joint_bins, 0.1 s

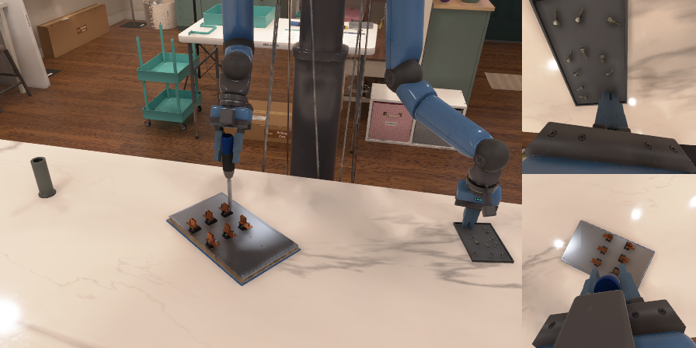R joints -15 -19 124 -7 -75 15, 416 -152 188, 51 1 -86, 0 -100 -1, 36. L joints 41 3 77 -8 -88 134, 308 457 17, -19 2 -98, -9 -100 0, 2. Torso joints 785. Camera 1369 166 747, -83 -20 -52, -24 97 0

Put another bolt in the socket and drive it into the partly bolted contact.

128 128 128 128 128 128 1 128 128 128 128 128 128 11 128
